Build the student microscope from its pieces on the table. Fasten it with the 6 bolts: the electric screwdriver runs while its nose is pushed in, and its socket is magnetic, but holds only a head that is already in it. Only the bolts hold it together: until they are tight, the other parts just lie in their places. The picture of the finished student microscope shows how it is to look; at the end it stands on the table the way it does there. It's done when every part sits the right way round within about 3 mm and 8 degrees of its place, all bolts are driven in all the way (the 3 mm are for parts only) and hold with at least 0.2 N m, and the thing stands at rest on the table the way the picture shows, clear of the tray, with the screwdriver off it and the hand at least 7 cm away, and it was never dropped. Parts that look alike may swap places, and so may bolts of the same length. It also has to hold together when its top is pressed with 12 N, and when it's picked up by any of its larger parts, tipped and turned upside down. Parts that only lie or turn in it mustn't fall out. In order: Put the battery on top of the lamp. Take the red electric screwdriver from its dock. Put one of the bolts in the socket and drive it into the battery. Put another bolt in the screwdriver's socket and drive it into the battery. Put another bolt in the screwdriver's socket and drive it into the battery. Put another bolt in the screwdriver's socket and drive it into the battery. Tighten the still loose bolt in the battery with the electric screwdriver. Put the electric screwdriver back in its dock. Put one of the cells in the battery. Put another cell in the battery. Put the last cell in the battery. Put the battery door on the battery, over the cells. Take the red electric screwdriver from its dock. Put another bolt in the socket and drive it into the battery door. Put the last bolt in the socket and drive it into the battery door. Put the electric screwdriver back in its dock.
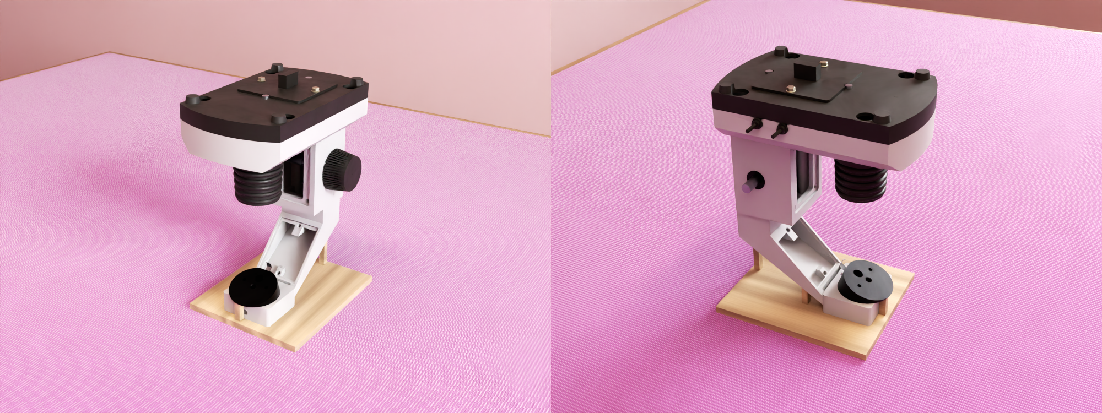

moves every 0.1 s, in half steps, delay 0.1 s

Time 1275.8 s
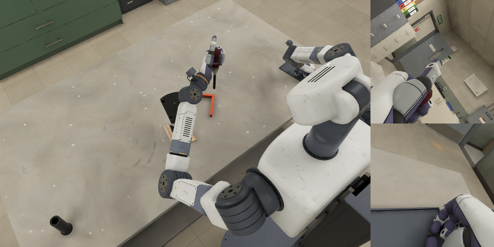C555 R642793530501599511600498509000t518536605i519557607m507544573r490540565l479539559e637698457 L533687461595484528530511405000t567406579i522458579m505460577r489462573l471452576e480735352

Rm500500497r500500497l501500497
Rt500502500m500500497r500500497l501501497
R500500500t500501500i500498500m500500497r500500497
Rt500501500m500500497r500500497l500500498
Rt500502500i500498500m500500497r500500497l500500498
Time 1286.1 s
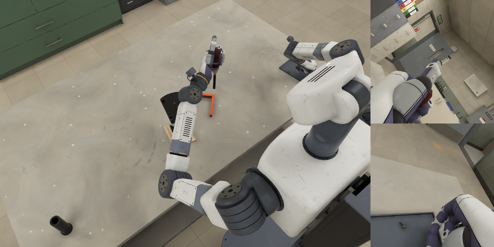C555 R641786530500599510600499509000t518541606i520552607m506543568r490541560l478541554e640694457 L533687461595484528530511405000t567406579i522458579m505460577r489462573l471452575e480735352

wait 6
R500504500
R500512500
R501518499
R501520499
R500518500
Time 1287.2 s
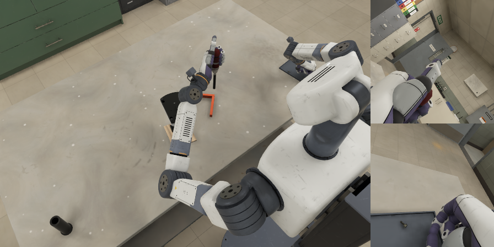C555 R642789530500599510600499509000t518541606i520552607m506543568r490541560l478541554e639696457 L533687461595484528530511405000t567406579i522458579m505460577r489462573l471452575e480735352

R499518501
R501514501
hold
hold
hold
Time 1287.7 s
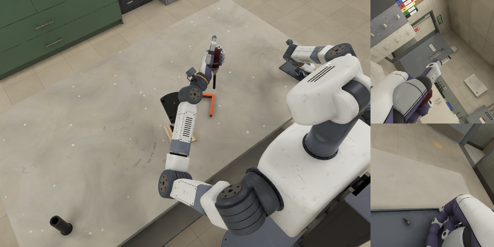C555 R642792530500599510600499509000t518541606i520552607m506543568r490541560l478541554e637698457 L533687461595484528530511405000t567406579i522458579m505460577r489462573l471452575e480735352

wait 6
Rt500501500m500500501r500500501l501500501
R499500499501500499500t499499500i499501500m500500502r500500502l500500502
Rt500495500i499506500m500499504r500498503l500500503
Rt500494500i499507500m500499504r500498503
R500498497r500499503
Rm500500502l500500501
R500496500m500501502r500501502l500499502
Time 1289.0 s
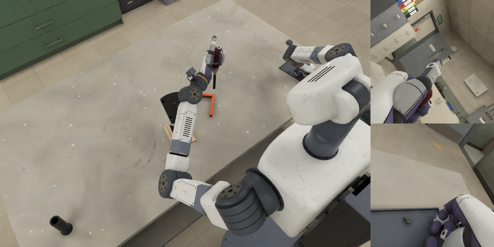C555 R641792530501599511600498509000t518535606i518559607m506542572r490539564l478540557e638698457 L533687461595484528530511405000t567406579i522458579m505460577r489462573l471452575e480735352

R500490500
R499482501
R499474499
R499476499
hold
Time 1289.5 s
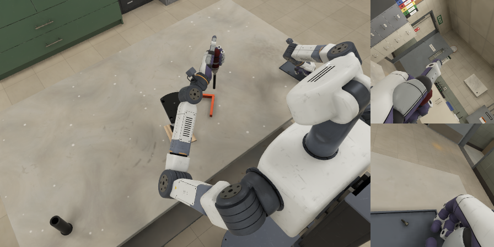C555 R641788530501599511600498509002t518535606i518559608m506543574r490540566l478539559e640695457 L533687461595484528530511405000t567406579i522458579m505460577r489462573l471452575e480735352

hold
hold
hold
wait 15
R500498497
R502494491
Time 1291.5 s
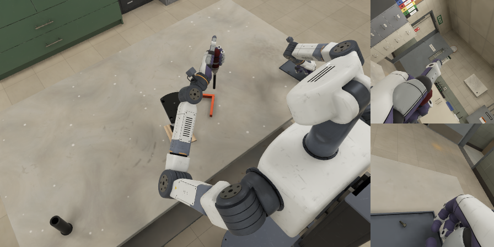C555 R641787530501599511600498509002t518535606i518559608m506543574r490540566l478539559e640695457 L533687461595484528530511405000t567406579i522458579m505460577r489462573l471452575e480735352

R505494486
R505498483
R502502486
R501502493
hold
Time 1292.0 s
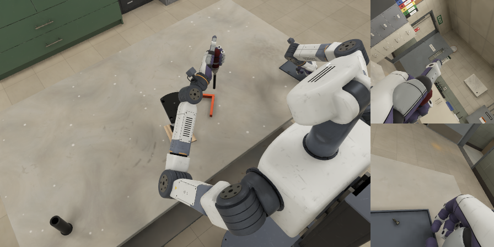C555 R642787527501599511600498509002t518535606i518559608m506543574r490540566l478539559e644693456 L533687461595484528530511405000t567406579i522458579m505460577r489462573l471452575e480735352

hold
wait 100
R500496500497494500500
R501492501493484502500
R500488503489470503500
R499488504482458505500
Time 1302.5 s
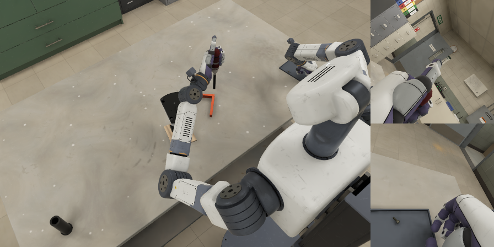C555 R642786527500600508599499516002t518535606i518559608m506543574r490540566l478539559e646692456 L533687461595484528530511405000t567406579i522458579m505460577r489462573l471452575e480735352

R493490507481446507500e525478493
R493492510482440508500
R488494511485438511500
R484496512489438512500
R478496515494436513500
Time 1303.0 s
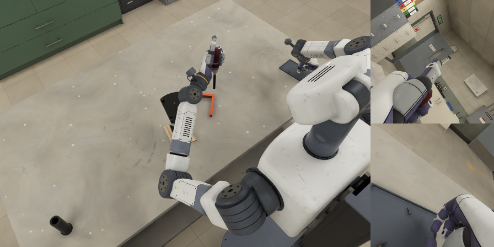C555 R639784528494599492581510557002t518535606i518559608m506543574r490540566l478539559e652688454 L533687461595484528530511405000t567406579i522458579m505460577r489462573l471452575e480735352

R475496518499436513500
R473496518506436511500
R470498519515438511500
R471504517522440509500e521496489
R477508514526446504500
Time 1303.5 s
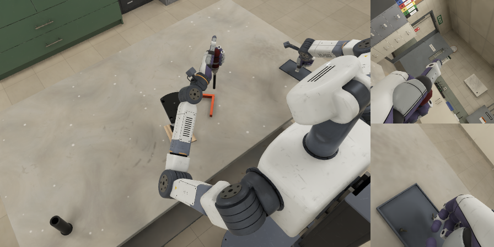C555 R633783533490599491540512591002t518535606i518559608m506543574r490540566l478539559e658688451 L533687461595484528530511405000t567406579i522458579m505460577r489462573l471452575e480735352

R483514509526458502500
R490520505518474500500
R496518502510488501500
hold
hold
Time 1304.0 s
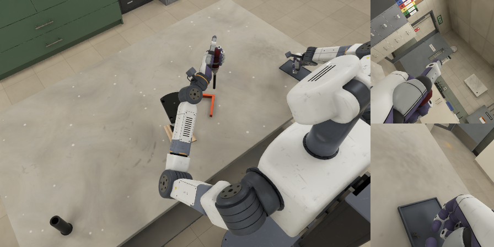C555 R630787535490599503515499599002t518535606i518559608m506543574r490540566l478539559e659689450 L533687461595484528530511405000t567406579i522458579m505460577r489462573l471452575e481735352

R500498500500500500500
hold
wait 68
R497502500
R487506502
R476512503
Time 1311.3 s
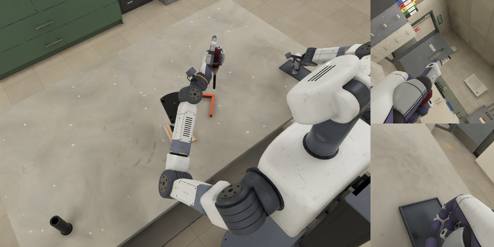C555 R629787535490599503515498599002t518535606i518559608m506543574r490540566l478539559e659689450 L533687461595484528530511405000t567406579i522458579m505460577r489462573l471452575e481735352

R473516503500502500500
R477520501
R489518501
R497514500
R501508501
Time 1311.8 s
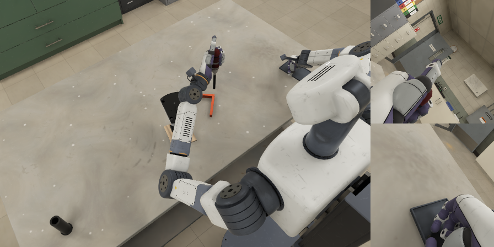C555 R625791535490599503516498599002t518535606i518559608m506543574r490540566l478539559e655692452 L533687461595484528530511405000t567406579i522458579m505460577r489462573l471452575e481735352

R503506503
R502504504
R502504507t500500501
R502504507t499500501
R500504508
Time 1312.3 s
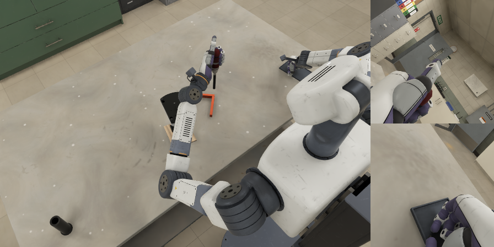C555 R625792536490599503516498599001t518535606i518559608m506543574r490540566l478539559e654693452 L533686460595484528530511405000t567406579i522458579m505460577r489462573l471452575e481735352

R502504507
R502504507t500499501
R502502507t500499502
R502502510
R502502510
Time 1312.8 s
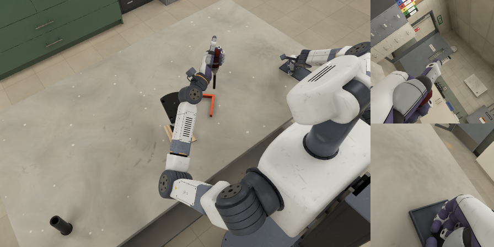C555 R625792538490599503516499599001t517535606i518559608m506543574r490540566l478539559e652694453 L533686461595484528530511405000t567406579i522458579m505460577r489462573l471452575e481735352

R500502508
R500498503
R500494500
R503486500
R507480501t501500499
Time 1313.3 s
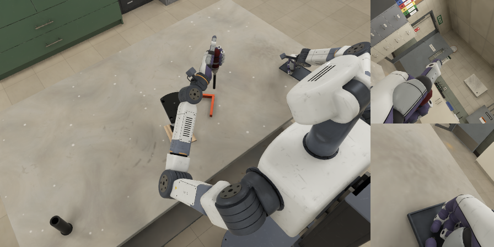C555 R626791539490599503516499599002t517534608i518559608m506543574r490540566l478539559e652693453 L533687461595484528530511405000t567406579i522458579m505460577r489462573l471452575e481735352

R516476501
R521478497t500500499
R518486498
hold
hold
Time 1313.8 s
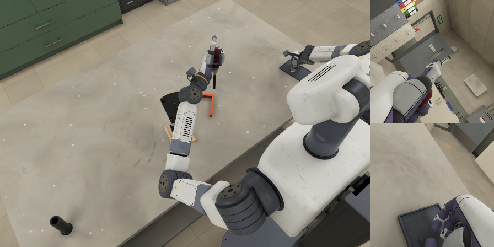C555 R629787539490599503516498599002t517535607i518559608m506543574r490540566l478539559e655691451 L533686461595484528530511405000t567406579i522458579m505460577r489462573l471452575e481735352

hold
hold
hold
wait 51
R499500499500506500500
R500500497500516500500
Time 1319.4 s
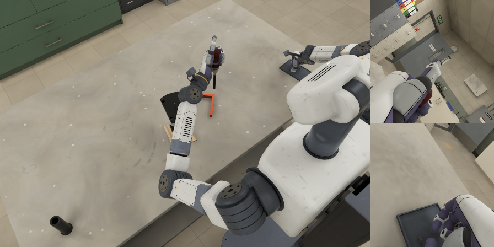C555 R629787539490599503516498599002t517535607i518559608m506543574r490540566l478539559e655691451 L533687461595484528530511405000t567406579i522458579m505460577r489462573l471452575e481735352

R498502496500528500500
R498502496500536500500e488500508
R496504496500540500500
R494502497501542499500
R496504496501542499500
